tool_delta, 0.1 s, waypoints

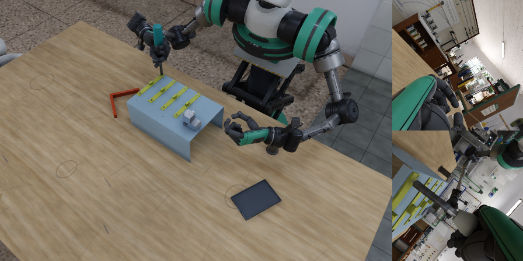R -146 763 919, -4 10 -99, 99 13 -3, 0, tips 15 54 119, 22 42 122, 4 35 117, -9 39 72, -22 37 69. L 98 769 666, -71 -22 67, 68 0 73, 2, tips 17 -35 106, 19 -59 107, 6 -44 74, -10 -40 66, -21 -39 60. Base. Camera 1013, -1 78 62, 100 1 0

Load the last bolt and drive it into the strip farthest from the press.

R499500500500501500500t510521487i493483489m499497497r500501494l500502490 L500500501500500498499t500500500i499500500m500500499r500500500l501500499 B500499500
